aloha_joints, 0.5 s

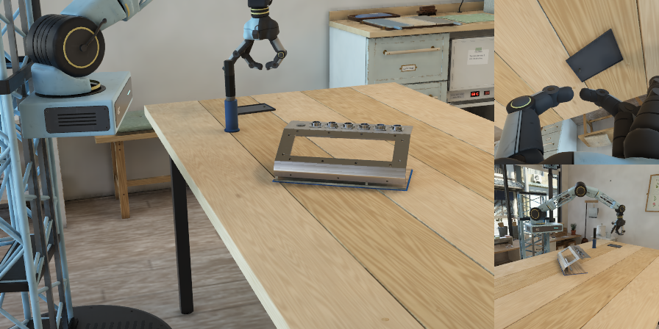R joints -42 57 28 65 -27 58 -91, 557 730 141, 5 9 -99, -95 32 -2, 9, tips 0 -17 158, 30 124 157, 0 15 160, -30 124 157. Torso joints 464. Camera 409 -1680 579, 3 95 -31, 100 -4 -3
[-0.725, 0.994, 0.489, 1.133, -0.475, 1.010, -1.589, 0.06, 0.000, -0.017, 0.158, 0.030, 0.124, 0.157, 0.000, 0.015, 0.160, -0.030, 0.124, 0.157, 0.464]

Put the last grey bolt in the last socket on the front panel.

[-0.760, 1.122, 0.450, 1.111, -0.516, 0.886, -1.567, 0.06, 0.000, -0.017, 0.158, 0.030, 0.124, 0.158, 0.000, 0.015, 0.160, -0.030, 0.124, 0.158, 0.465]
